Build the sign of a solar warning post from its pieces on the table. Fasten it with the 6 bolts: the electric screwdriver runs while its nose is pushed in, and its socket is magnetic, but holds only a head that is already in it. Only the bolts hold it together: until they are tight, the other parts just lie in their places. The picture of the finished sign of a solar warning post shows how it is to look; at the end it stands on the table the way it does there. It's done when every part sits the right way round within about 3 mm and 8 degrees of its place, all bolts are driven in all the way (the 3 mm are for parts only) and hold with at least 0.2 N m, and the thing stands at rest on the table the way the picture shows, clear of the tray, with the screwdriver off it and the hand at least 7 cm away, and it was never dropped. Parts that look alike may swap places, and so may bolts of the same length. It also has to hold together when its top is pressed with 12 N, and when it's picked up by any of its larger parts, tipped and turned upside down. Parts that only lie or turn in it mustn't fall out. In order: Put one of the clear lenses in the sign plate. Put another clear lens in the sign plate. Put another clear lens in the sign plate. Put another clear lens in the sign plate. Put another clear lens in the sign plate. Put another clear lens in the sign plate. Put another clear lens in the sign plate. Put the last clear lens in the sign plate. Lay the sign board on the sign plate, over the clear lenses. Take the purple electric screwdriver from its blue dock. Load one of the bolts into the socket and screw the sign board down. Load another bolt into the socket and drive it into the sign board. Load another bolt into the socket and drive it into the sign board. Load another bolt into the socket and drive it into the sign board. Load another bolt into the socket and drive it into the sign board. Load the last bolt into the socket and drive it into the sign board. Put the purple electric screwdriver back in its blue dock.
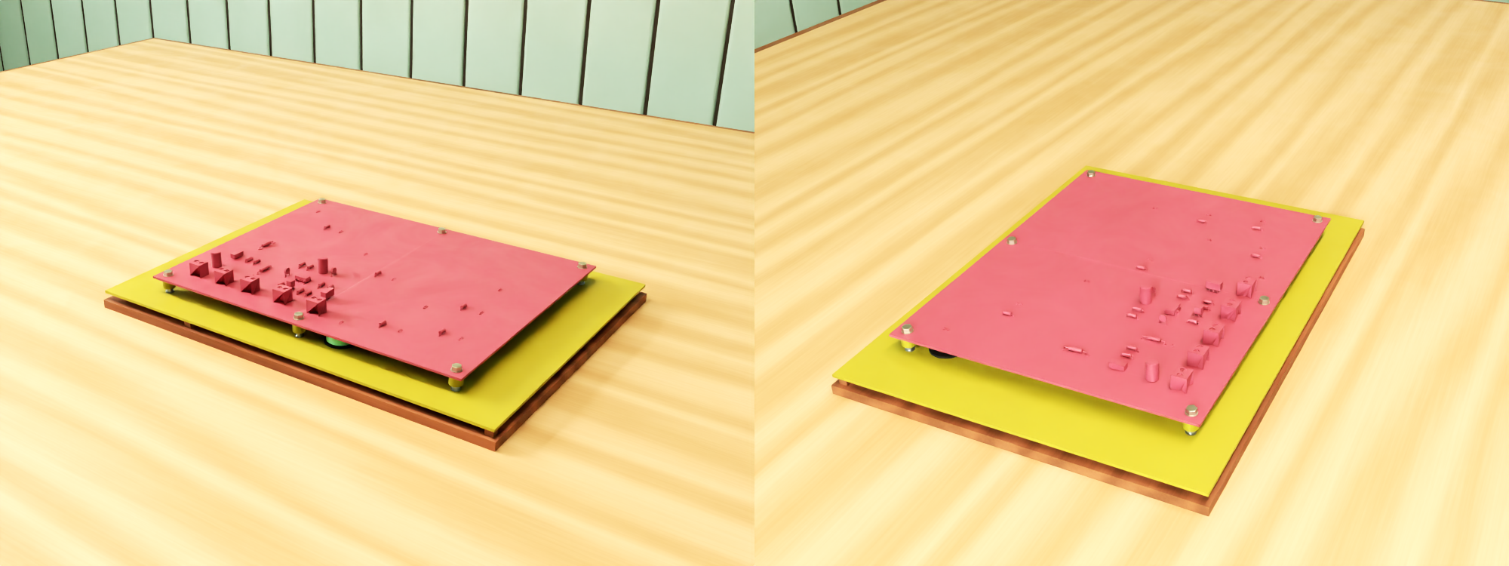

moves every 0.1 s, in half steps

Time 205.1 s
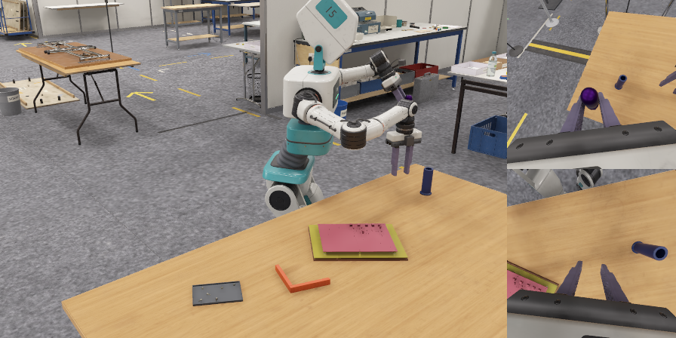C522 R642694712500600500594500534045e585637664 L667653788552582476458500409032e648622873

R520498528500492500500 L498498535500492500500 B450497568
R514498522499494498500 L495498528500492500500 B447497572
R510500519499496498500 L497498520 B446496574
R506500511502498499500 L497498511500498500500 B446496573
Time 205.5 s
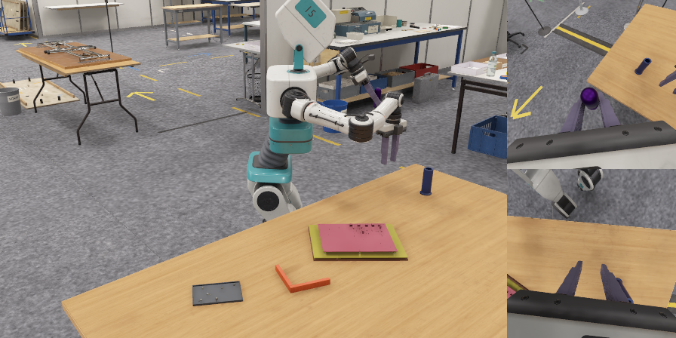C522 R637694744500600500581500558045e594637683 L640653824557582491484500401032e601622901

B449497570
R497500495 L502498495 B452497565
R495500487500502500500 L506498486502502499500 B457497558
R496502475500506500500 L510498476502506499500 B464498549
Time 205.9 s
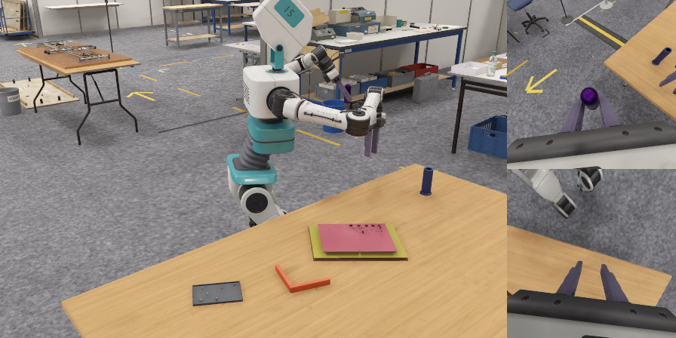C522 R623694765500600500568500573045e593637696 L610653844558582503504500400032e557622912

R495502469500506500500 L514498472500506500500 B472499539
R495502466500508500500 L517500468499508503500 B480500528
R494500460500510500500 L518500465500510500500 B489500515
R492500456500510500500 L520500462500510500500 B496500504
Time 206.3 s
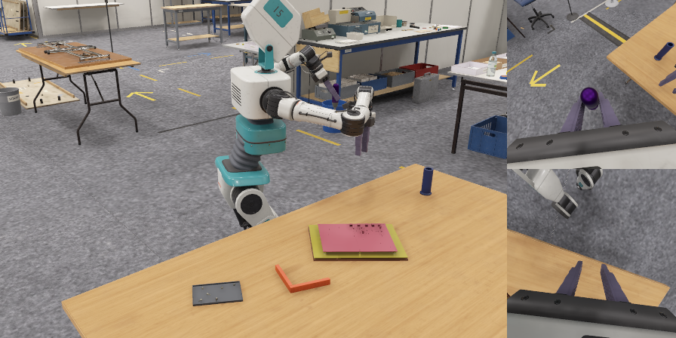C522 R614694766500600500566500575045e588637696 L599653845557582504507500400032e541622910

R493502458501508502500 L519500463500510500500 B493500500
R494502472501506502500 L514498475 B484500500
R491498487 L501494488499502498500 B474500500
R495496496499502498500 L497494495499502498500 B465500500
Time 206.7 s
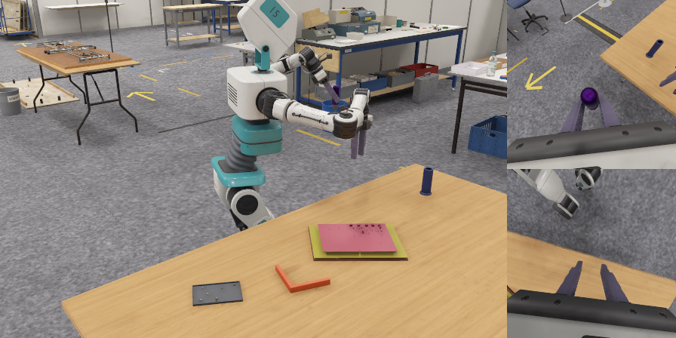C522 R607694757500600501570500572045e578637688 L596653837557582501502500400032e539622905

L499498498 B457500501
B451500501
B445500501
B440500501
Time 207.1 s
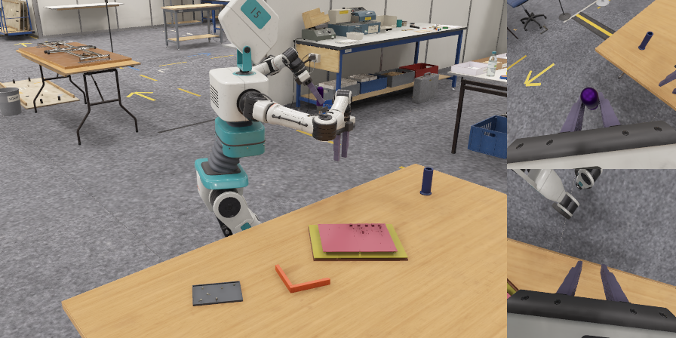C522 R587694752500600500570500571045e558637683 L575653832557582501502500400032e518622900

B437500501
B435500501
B433500501
B433500501
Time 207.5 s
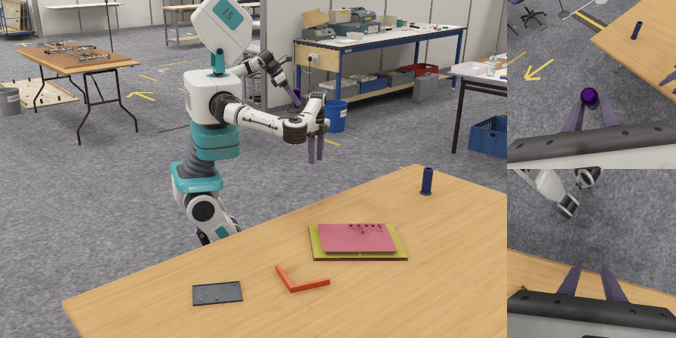C522 R558694744500600500570500572045e530637675 L547653824557582501502500400032e489622892

B434500501
B436500501
B440500501
R499500498 B445500500
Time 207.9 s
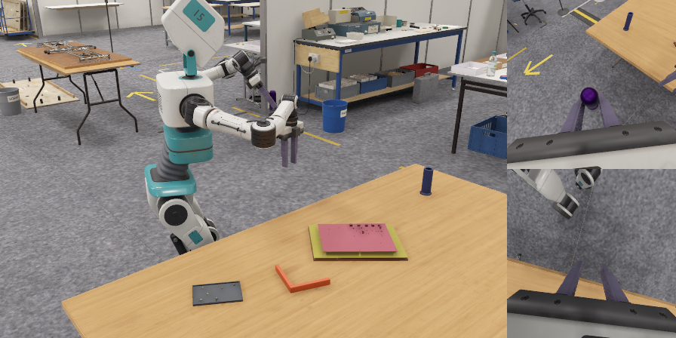C522 R531694737500600500569500572045e503637667 L519653816558582501502500400032e461622884

B451500500
L502500499 B458500501
L500500500 B466500501
B474500500
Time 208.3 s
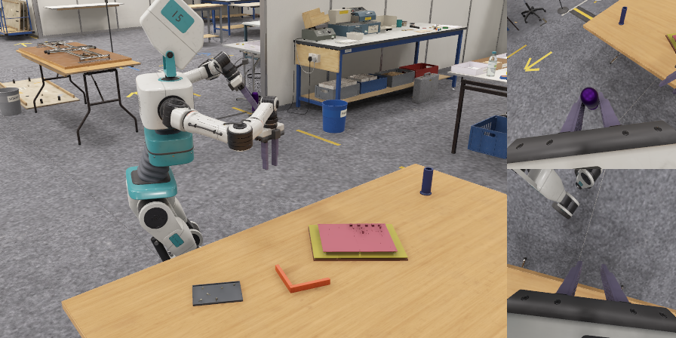C522 R512694731500600500569499572045e484637662 L500653811558582501502500400032e442622879

B482500500
B491500500
B499500498
R500502496 L506500494500502500500 B506500492
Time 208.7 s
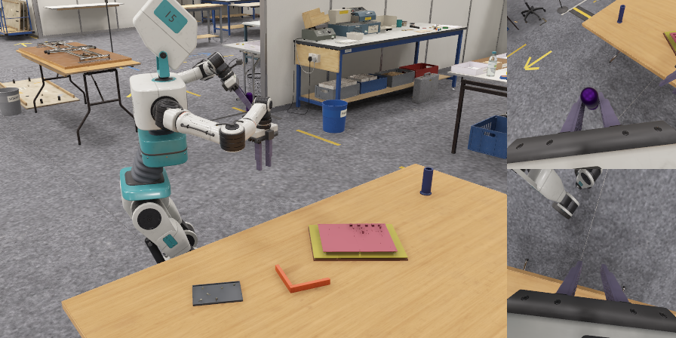C522 R507694730500600500570500572045e479637660 L495653810558582501502500400032e438622877

R497502486500504500500 L508500485500504500500 B511500483
R494500476501506502500 L510498476501506502500 B516499474
R491500471501508502500 L511498474500506500500 B520499466
R491502471500508500500 L510500472500506500500 B525499459
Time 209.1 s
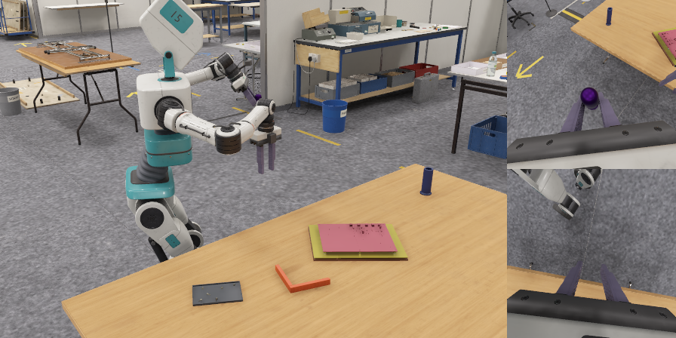C522 R509694718500600501577500563045e475636652 L507653798557582495491500400032e456621872

R489500474500506500500 L507500476500508500500 B530499452
R489500476500506500500 L507498476500508500500 B534498445
R488502477500506500500 L506498477500506500500 B538498439
R487500480500506500500 L503498476499504498500 B541498434
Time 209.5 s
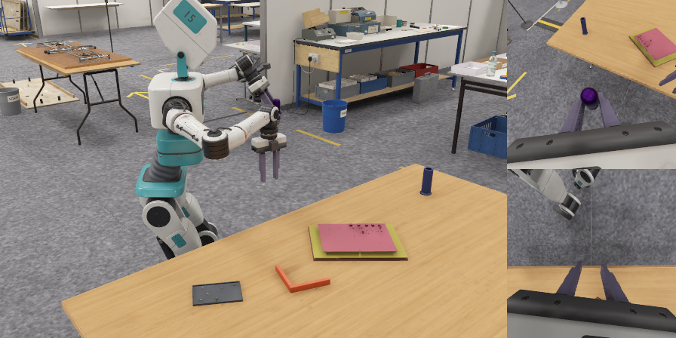C522 R512694696501600500589499545045e464636638 L527653775554582483469500405032e490621858

R489500483 L501498481499504498500 B543497430
R488500486499504503500 L500498484500504500500 B545497426
R489500488501504502500 L499498485500504500500 B548497423
R491500491500504500500 L498498488500504500500 B549496421
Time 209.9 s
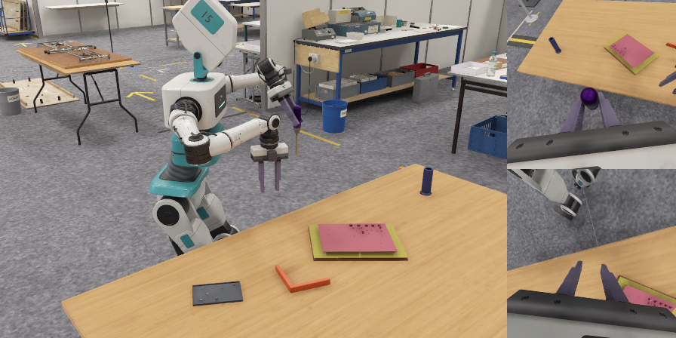C522 R511694670500600501598500520045e450635626 L546653743548582469446500416032e530621833

R493500495 L498498492 B549496421
R495500496 L497498495 B549496421
R497500499 L499498498499500498500 B549496421
B548497422
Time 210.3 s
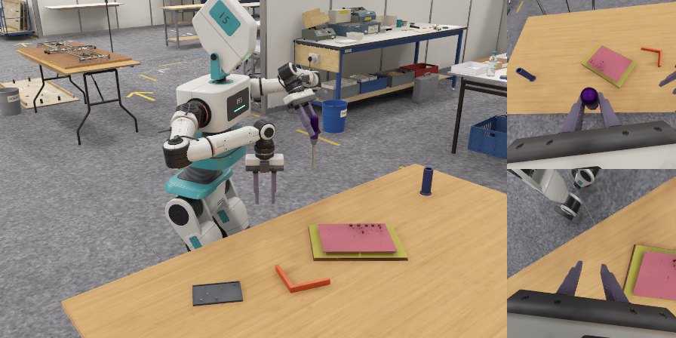C522 R506694646500600500600500494045e436635618 L559653707538582457426500433032e565621799

R503502501 L499498503 B546497425
R506500503 L502498508 B544497429
R509500504500498500500 L505498509500498500500 B542497433
R513500502500496500500 L506498511500496500500 B539498438
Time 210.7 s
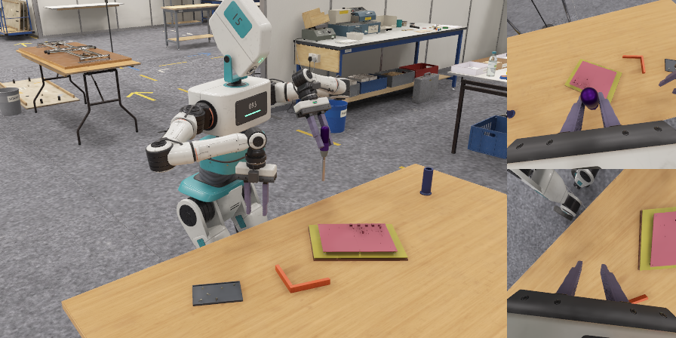C522 R498694626500600500596500473045e424635614 L563653674528582450413500451032e590621763

R515500503500496500500 L508498514500496500500 B535499444
R518498504500494500500 L509498516499496498500 B530499451
R520498503500494500500 L511498517499494498500 B526499458
R520500503500494500500 L514496517500494500500 B522499465
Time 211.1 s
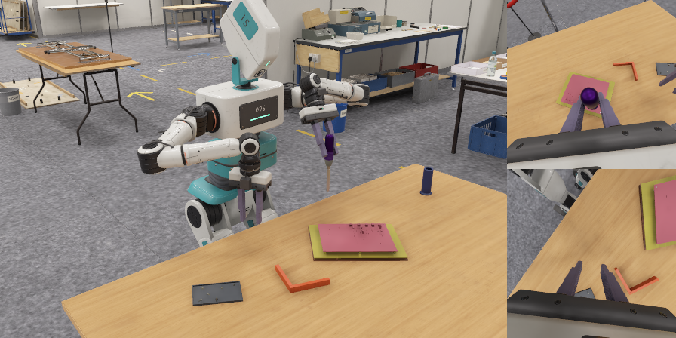C522 R494694613500600500592500462045e419636612 L564653654523582447408501461032e602621736

R524500503500494500500 L516496517500494500500 B517499472
R527498504500494500500 L518498520500494500500 B512500480
R527498504498494501500 L519498522500492500500 B506500489
R531498506497492499500 L519498524500492500500
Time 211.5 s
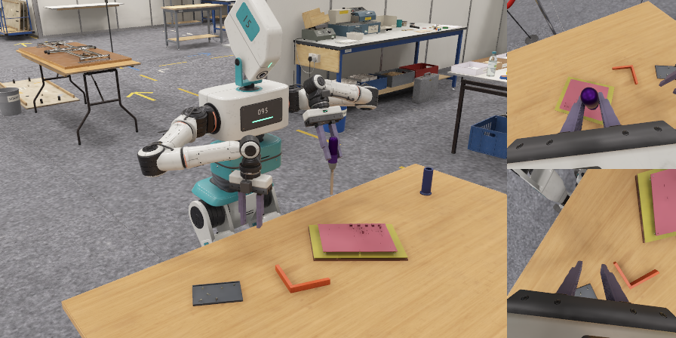C522 R495694609500600500592500460045e421637610 L566653648522582447407500463032e607621727

R530500505499494498500 L519498522500494500500
R520500503500496500500 L513498516500496500500
R510500502 L506500508
R504500500 L501500502500498500500
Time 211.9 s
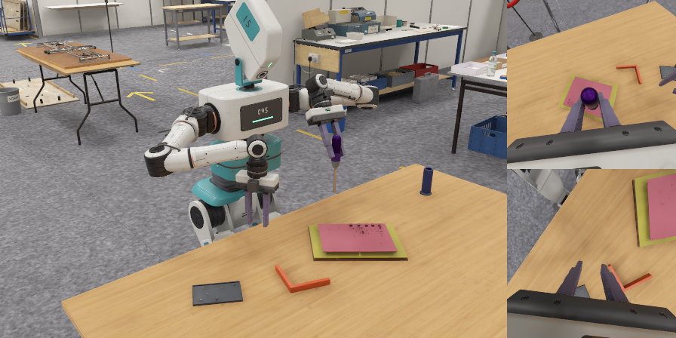C522 R500694610500600500593500464045e425637608 L569653651523582448409500460032e609621731

L500498500
hold
hold
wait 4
R494502492 L493500499500502500500
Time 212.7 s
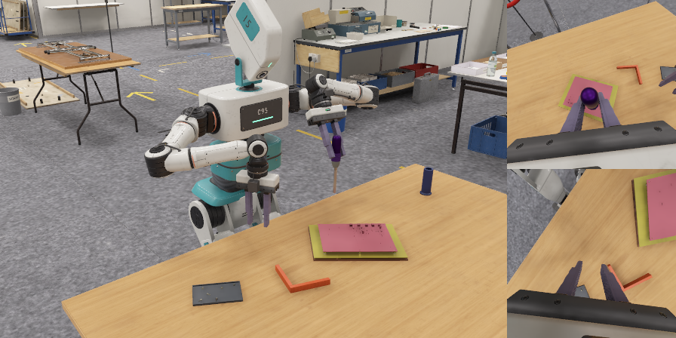C522 R500694610500600500593500464045e426637608 L569653651524582448409500459032e609621731

R485508476 L481500494500504500500
R470516457 L463504486500508500500
R456526440 L447506478500512500500
R449530425500500500507 L438508474500516500500
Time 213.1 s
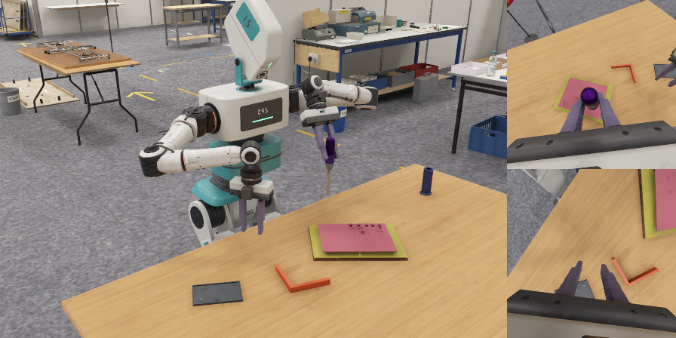C522 R494698601500600500593500463045e419638610 L561654648520582447407500465032e606621725

R446530420 L436506473501516502500
R445528418500500500538 L445506477501514502500
R444530417 L459504483500510500500
R443530415498500501520 L475500488500506500500
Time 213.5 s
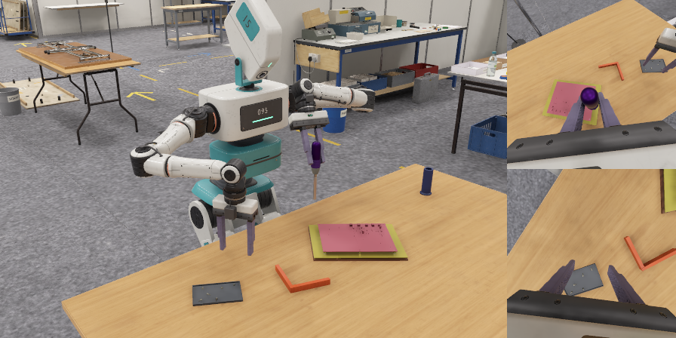C522 R481704582500600501593500463083e413638613 L549656643515583446403500474032e601621717

R446530413 L490498494
R447530415
R448530419
R453528430
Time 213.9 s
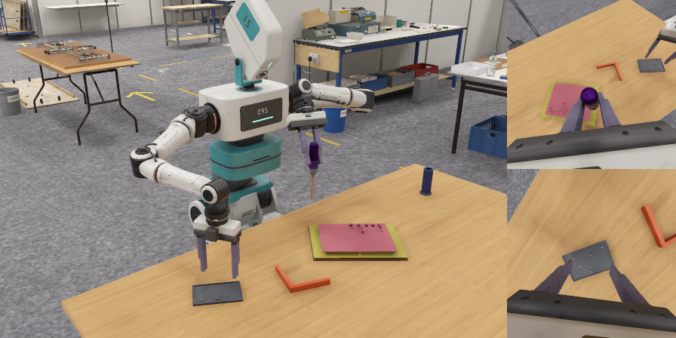C522 R469711563500600501593501464091e413640613 L548656642514583445403500475032e601621716

R468520449
R481510469
R492504486 L499498503
hold
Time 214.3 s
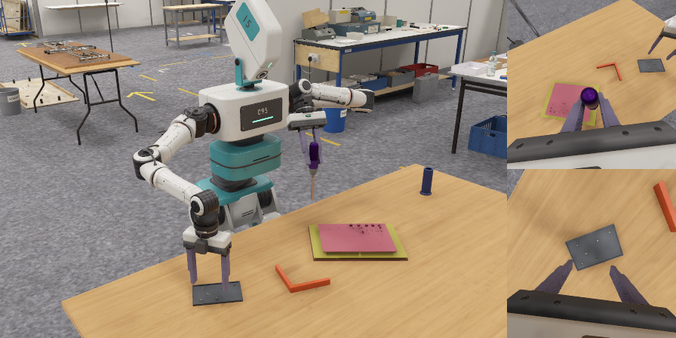C522 R464714555500600501593500464091e415641612 L548656642514583445403500475032e601621716

hold
hold
hold
hold
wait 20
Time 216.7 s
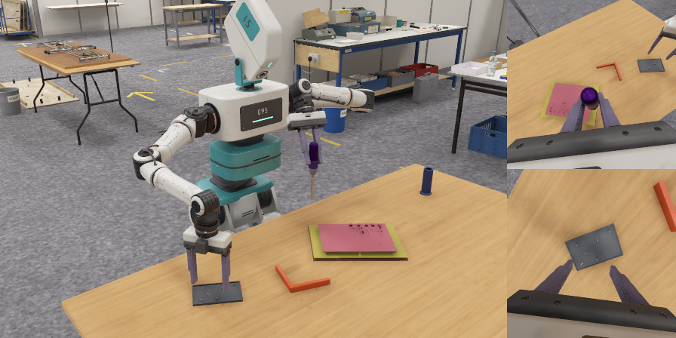C522 R464714556500600500593500464091e415641612 L548656643514583445403500475032e601621716

R501500502500504500500
R502500504500516500500
R503500505502532499500
R505500509502550499500
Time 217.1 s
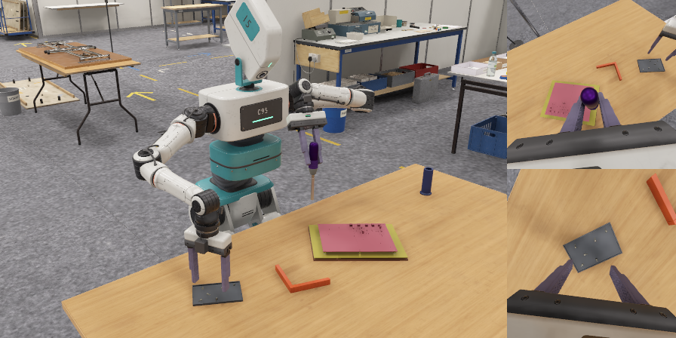C522 R464714556500600501588500452091e415641612 L548656643514583445403500475032e601621716

R507502512503562501500
R506502515503566501500
R506500515504568500500e500494500
R506500515505570502500
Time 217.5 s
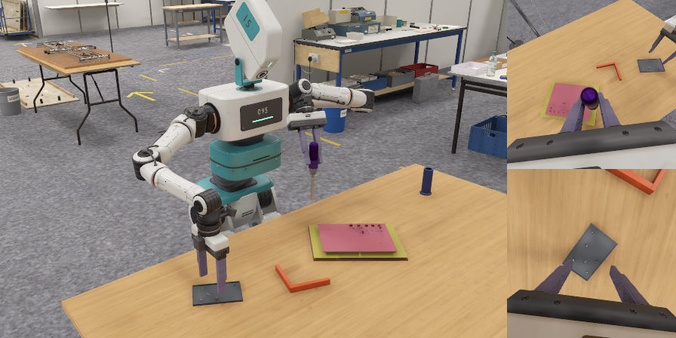C522 R465715559500600503553503415091e415641612 L548655643514583445403500475032e601620716

R508500514504570503486
R508500514504570503500
R506498515504570503460
R507500517502570504465
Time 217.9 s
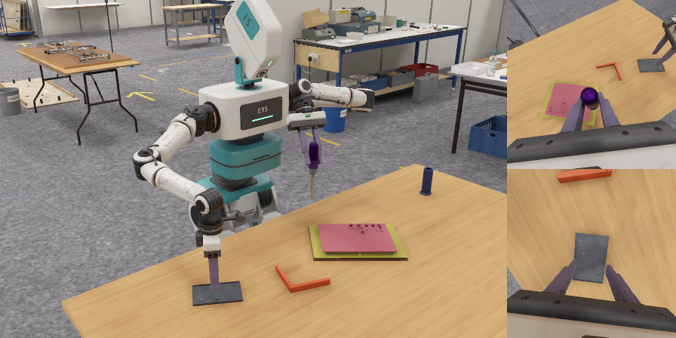C522 R467715563501600506501506400061e415641613 L548656643514583445403500475032e601620716

R507502517503570505460
R506500515505570504472
R506500515505570504484
R506500515505570504500 L500498500
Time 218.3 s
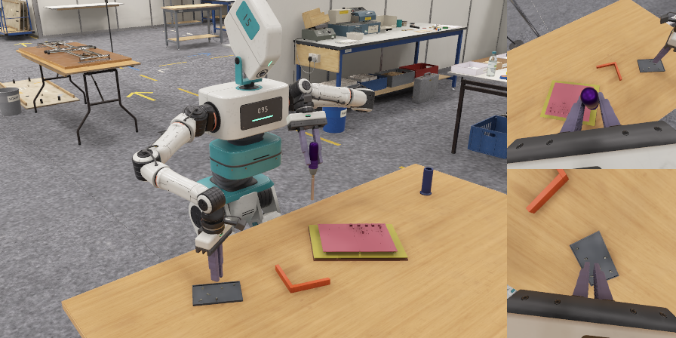C522 R468715566501600508449507414010e414642613 L548656643514583445403500475032e601620716

R508500514503570505500
R508500514504570507500
R507502517504570507500
R507502517504570507500
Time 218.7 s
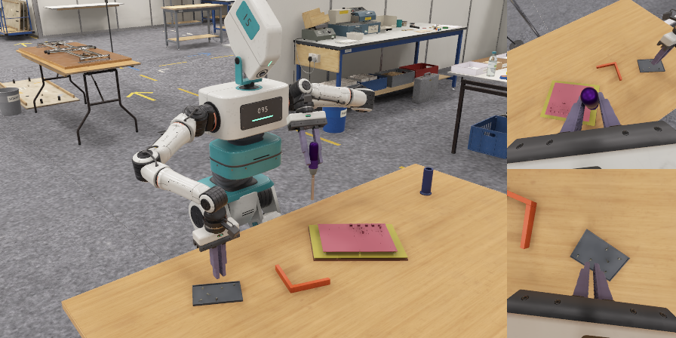C522 R470715570501599510412506453010e414642613 L548656642514583445403500475032e601620716

R506500515504568507500
R508498514504566507500e501494497
R507502512504560507500
R502512508505542504500
